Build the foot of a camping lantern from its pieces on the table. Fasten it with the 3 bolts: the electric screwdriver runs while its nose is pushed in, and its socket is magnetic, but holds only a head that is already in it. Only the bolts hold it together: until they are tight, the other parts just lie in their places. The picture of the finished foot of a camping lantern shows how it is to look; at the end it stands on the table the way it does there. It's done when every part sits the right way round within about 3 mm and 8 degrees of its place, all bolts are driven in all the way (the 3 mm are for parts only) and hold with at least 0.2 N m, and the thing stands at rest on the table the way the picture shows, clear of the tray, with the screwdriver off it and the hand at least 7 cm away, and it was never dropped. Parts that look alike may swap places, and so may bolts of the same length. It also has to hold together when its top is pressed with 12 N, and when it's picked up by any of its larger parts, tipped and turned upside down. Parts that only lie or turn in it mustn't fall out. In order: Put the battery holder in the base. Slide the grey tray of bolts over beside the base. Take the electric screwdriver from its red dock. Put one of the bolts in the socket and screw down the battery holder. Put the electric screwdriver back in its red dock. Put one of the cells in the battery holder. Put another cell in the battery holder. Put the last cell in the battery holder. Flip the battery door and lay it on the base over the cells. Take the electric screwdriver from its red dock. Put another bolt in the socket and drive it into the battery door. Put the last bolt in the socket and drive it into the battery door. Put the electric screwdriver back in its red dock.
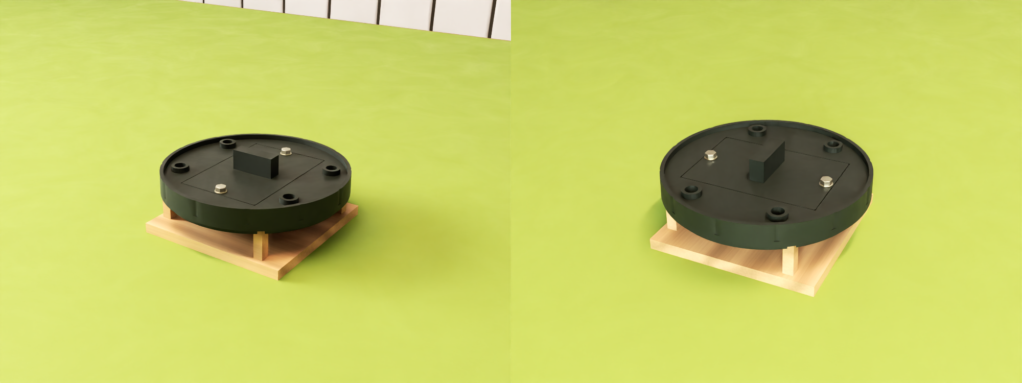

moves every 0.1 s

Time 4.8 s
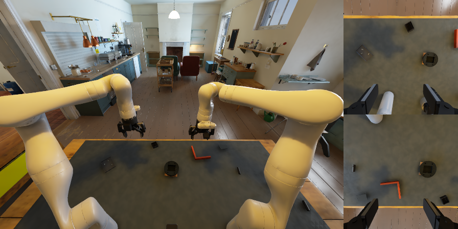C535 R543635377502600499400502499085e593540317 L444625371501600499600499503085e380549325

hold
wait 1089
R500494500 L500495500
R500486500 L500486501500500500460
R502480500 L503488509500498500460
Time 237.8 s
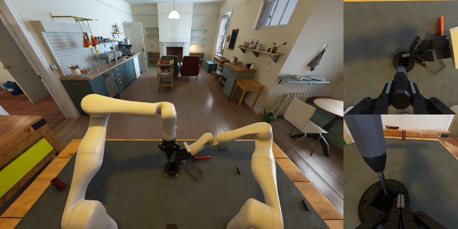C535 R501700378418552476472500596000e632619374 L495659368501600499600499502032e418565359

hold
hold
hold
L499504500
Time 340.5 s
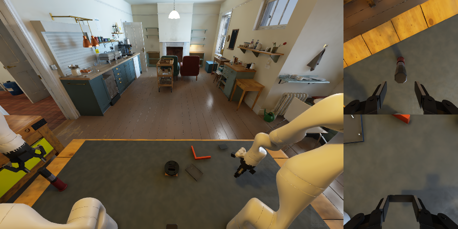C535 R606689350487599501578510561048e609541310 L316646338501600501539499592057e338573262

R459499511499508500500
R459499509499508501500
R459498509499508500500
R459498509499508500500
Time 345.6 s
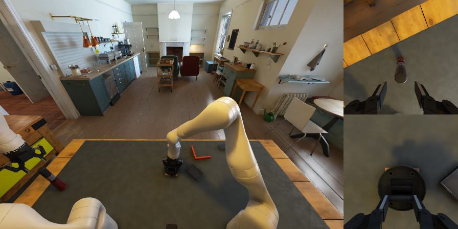C535 R498697364491600500599509493048e541555332 L316646338501600501539499592057e338573262

R500504500
R500504500
R500504500
R500503500
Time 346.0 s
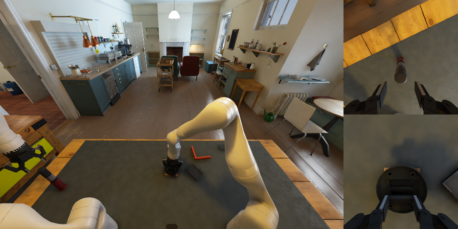C535 R498699364491600500599509493048e540556333 L316646338501600501539499592057e338573262

R500502500
R501502500499500499500
R500501500499500497500
R500501500500500495500
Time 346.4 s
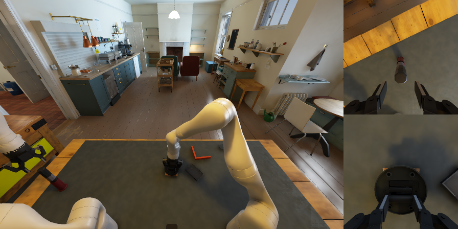C535 R499699364494600499600506493048e539557333 L316646338501600501539499592057e338573262

R500502500500500495500
R500503500500500496500
R500503500
hold
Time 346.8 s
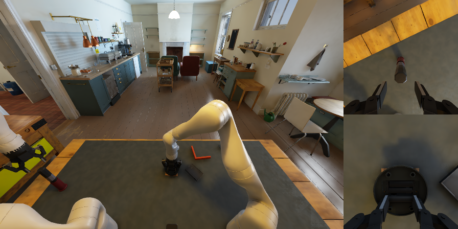C535 R499701363498600499600502493048e535558332 L316646338501600501539499592057e338573262

R500502500
hold
R500501500500500500514
R500501500500500500506
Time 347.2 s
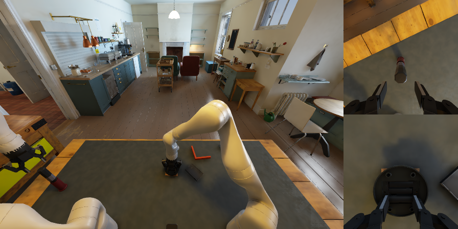C535 R499701364498600499600502493048e535558333 L316646338501600501539499592057e338573262

hold
hold
hold
hold
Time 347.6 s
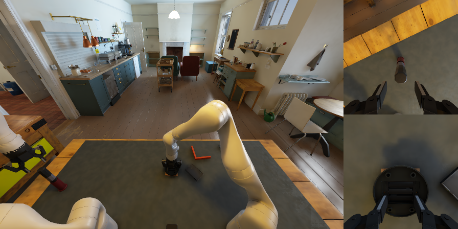C535 R499701364498600499600502493054e535558333 L316646338501600501539499592057e338573262

hold
hold
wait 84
R500494500
R501485500500500500510
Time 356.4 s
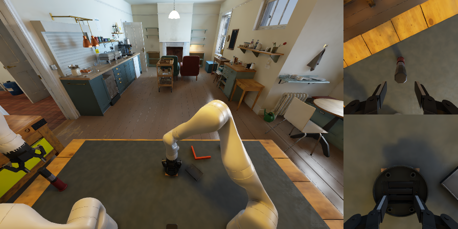C535 R499701363498600499600502493054e535558332 L316646338501600501539499592057e338573262

R502473502500501500500
R506466503500502500500
R519471510500506500500
R535487518500512500500
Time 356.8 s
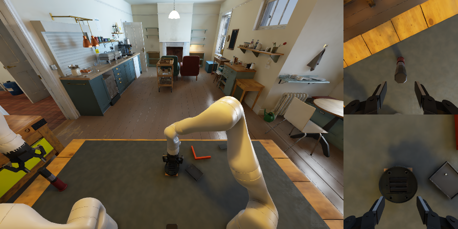C535 R502688365498600500599502489064e542552327 L316646338501600501539499592057e338573262

R547500523499515499500
R548503523499515500500
R548502523500515500500
R549503523500516500500
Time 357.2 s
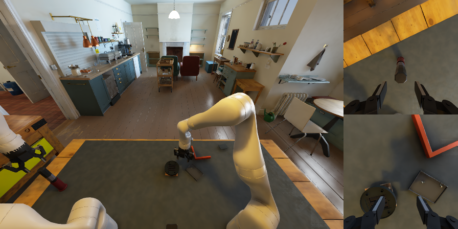C535 R521688375498600499595502468064e551550331 L316646338501600501539499592057e338573262

R548502524500516500500
R550502524500516499500
R549502523500515499500
R549502524500515500500
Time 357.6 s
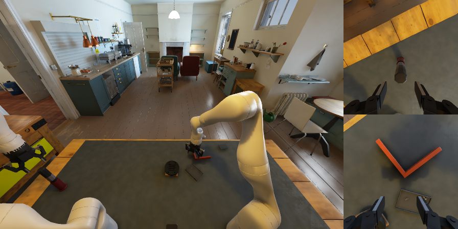C535 R542689385498600500585501447064e558551336 L316646338501600501539499592057e338573262

R548503523500516500500
R548504523501516500500
R548504523501515500500
R550502524500515499500
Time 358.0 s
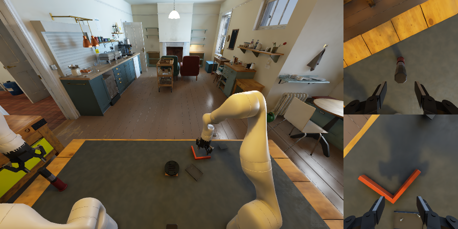C535 R562691395498600501570502429064e566553342 L316646338501600501539499592057e338573262

R549502523500515499500
R548503524500516500500
R549503524500516500500
R549503524500515500500
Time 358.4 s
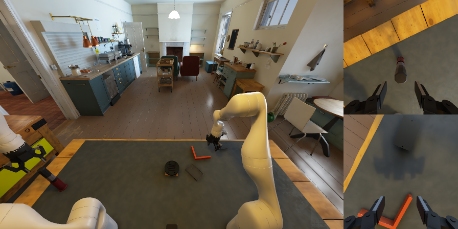C535 R580691405499600501554501416064e574557350 L316646338501600501539499592057e338573262

R548503524501515500500
R548503524501515500500
R545504522500515500500
R542505521500514500500
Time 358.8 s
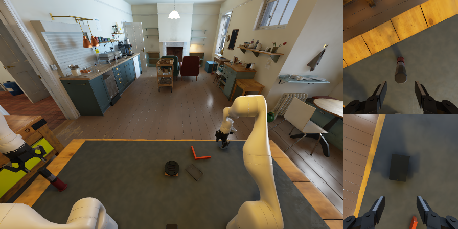C535 R603693416499600501532502405064e583564358 L316646338501600501539499592057e338573262

R533512516500511500500
R522519511501507499500
R510522504
R504517502501501500500
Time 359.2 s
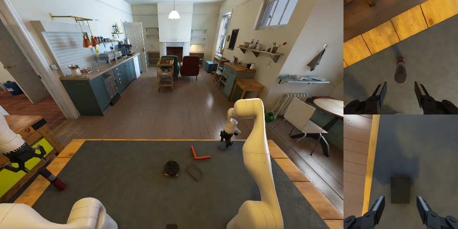C535 R613700421500600501521501402064e588571364 L316646338501600501539499592057e338573262

R501509500
hold
hold
hold
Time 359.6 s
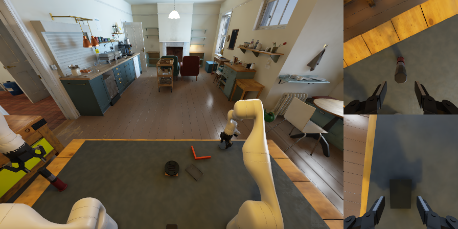C535 R613702421499600502520502402064e588572365 L316646338501600501539499592057e338573262

hold
hold
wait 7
R500503500
R501507500
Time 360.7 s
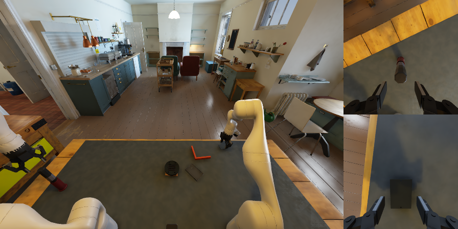C535 R613702421499600502521502402064e588572365 L316646338501600501539499592057e338573262

R501511500
R501510500
R500508500
R501507500
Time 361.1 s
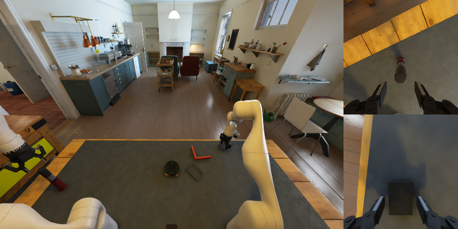C535 R613706421499600502520502402064e589575367 L316646338501600501539499592057e338573262

R500505500
hold
hold
R500499500500500499460
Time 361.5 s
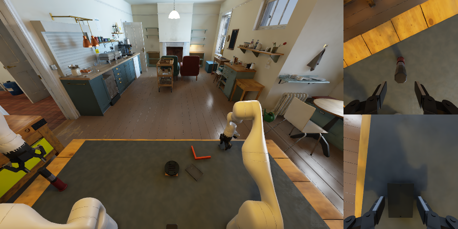C535 R614708421499600502520502402064e589575367 L316646338501600501539499592057e338573262

R500499500500500499460
R500500500500500500460
R501500500500500500460
R501501500500500500490
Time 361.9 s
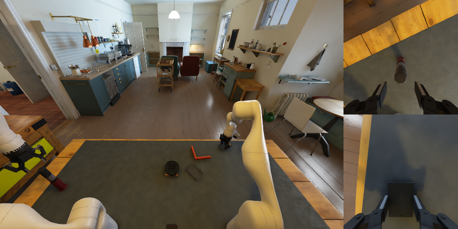C535 R614707421500600502521502402048e589575367 L316646338501600501539499592057e338573262

R500501500500500500490
R500501500500500500490
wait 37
R500498500 L502500500500499499461
R500490500 L510501502500496497500
R498478499500501501500 L520502505500491495500e499500503
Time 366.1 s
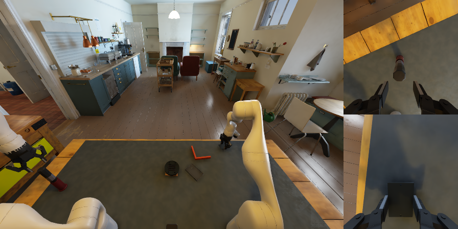C535 R613705421500600502520502402048e588574367 L319646338504600501535497594040e338573262

R493464498500502503500 L532503508499486492500
R485460494500503506500 L540503510498483489500
R473462490500505511500 L545504511497481487500
R463470485499506515500 L547504512497479486500
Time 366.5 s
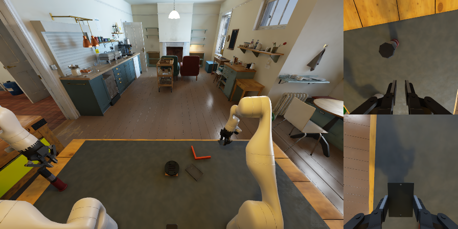C535 R605689418489599503514504401048e589565359 L336648343519598501510497599018e338571266

R455479483498507519500 L549505512496478486500
R451483482497509520500 L550504512494478486500
R450487480496509521500 L552504512493479485500
R449487480497508521500 L552503513492478485500e498499511
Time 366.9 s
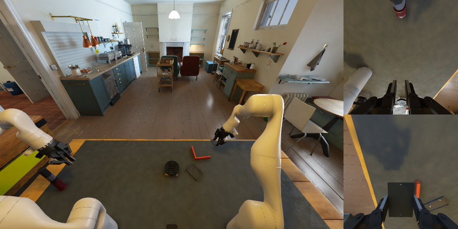C535 R584681410462593502501503400048e593560352 L358650347538592501478508597018e340569270

R450487480496508521500 L554503514490479485500
R450486481496508521500 L554504513489479484500
R450485481495508521500 L554504512489479484500
R450486481494507521500e516501497 L553504512488480485500
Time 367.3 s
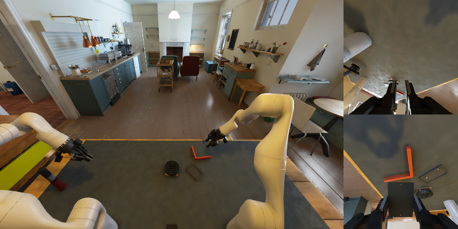C535 R566676403440580502491496400048e597557348 L378651352555584501456528586018e340568276

R450487480494506521500 L553503513486481485500
R450487480494506521500 L554503514485481484500
R450486481493506521500 L554504513484482484500
R450487481492506521500 L554504513484483485500
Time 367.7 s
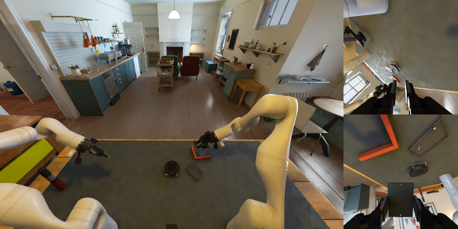C535 R542669394418557502485481403048e602559349 L404653358573568500445559559018e339569285

R451487481492505521500 L553504513483484485500
R450486480492504521500 L552504513482485485500e489515528
R450485480491504521500 L552504513481486485500
R451485480491503521500 L553503513480487485500
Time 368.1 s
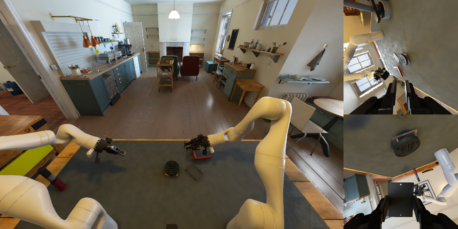C535 R521662386405530501487465407048e606565355 L426654363586551500451582528018e335574298

R454486481492503520500 L554504513479488485500
R459488483492502518500 L553505513479489485500
R466491486493501515500 L552504513479491485500
R473493489495501512500 L551503513478492485500
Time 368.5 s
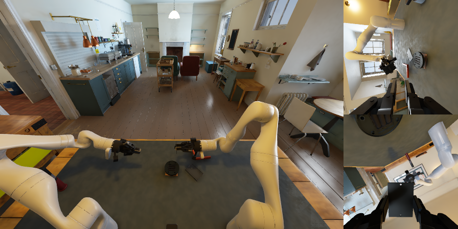C535 R505657380400507502495454412048e607577365 L449655369595531499469595494018e332585316

R481495492497501508500 L552504512477493485500
R488497494497500505500 L551504513477494486500
R494499497 L550504513478495486500e502556548
L548503512480496488500
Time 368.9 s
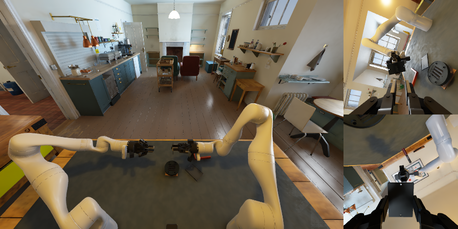C535 R501656378400501502498451413048e606582369 L470657374599511499489591460018e332605337

L545502509485498490500
L540501506490498493500
L535501504493499496500
L529500501496499498500
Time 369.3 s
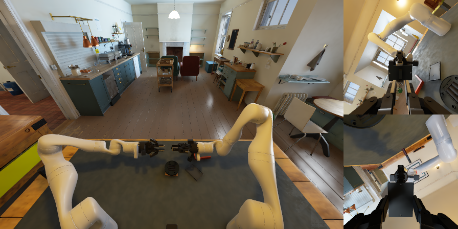C535 R501656378400501502498451413048e606582369 L486657377600502498497585447018e338622352

L521500501
L514500500
hold
hold
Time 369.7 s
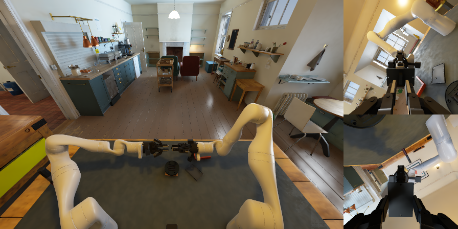C535 R501656378400501502498451413048e606582369 L491657377600502499498585447018e341626356

hold
L500500500
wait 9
L503500500500500499500
L507500500
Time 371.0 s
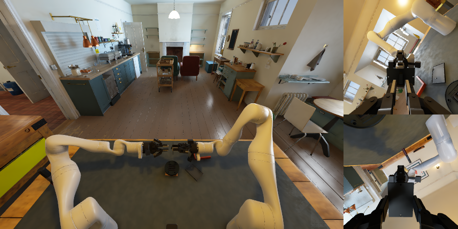C535 R501656378400501502498451413048e606582369 L492657377600501500499585447018e340627356

L510500499499500500500
L510500500
L507500500
L505500500500499499500
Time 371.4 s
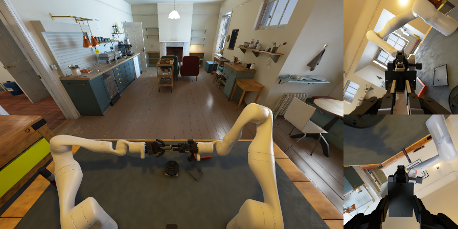C535 R501656378400501502498451413048e606582369 L495657377600501499499584446018e343630359

L504500500
L504500499
L504499500
L504500499
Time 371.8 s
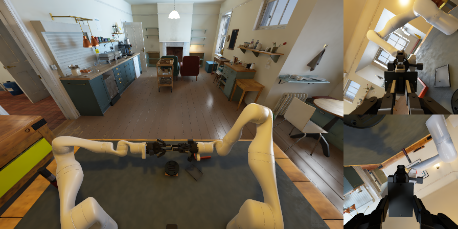C535 R501656378400501502498451413048e606582369 L497657377600500500500584446018e343633360

L503500499
hold
hold
L500500501500500500482
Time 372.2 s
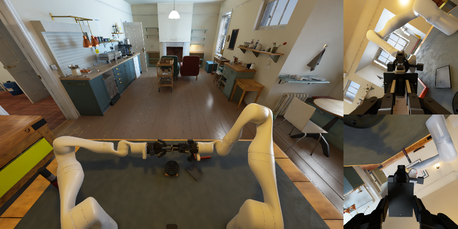C535 R501656378400501502498451413048e606582369 L498657376600500500500584446018e344634360

hold
hold
hold
hold
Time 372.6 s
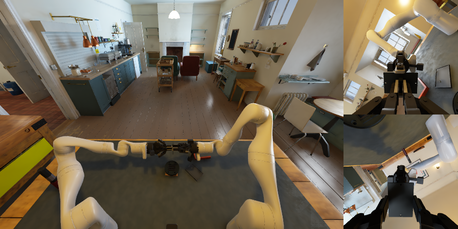C535 R501656378400501502498451413048e606582369 L498657377600500500500584446007e344634360

hold
L500500500
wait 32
R500500500500500500517
hold
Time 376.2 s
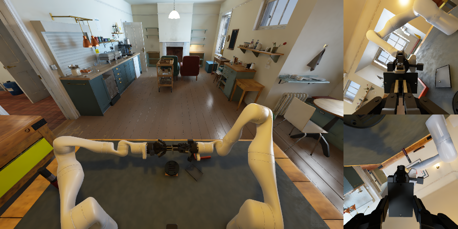C535 R501656378400501502498451413049e606582369 L498657377600500500500584446007e344633360

hold
hold
R503500500
R511500500
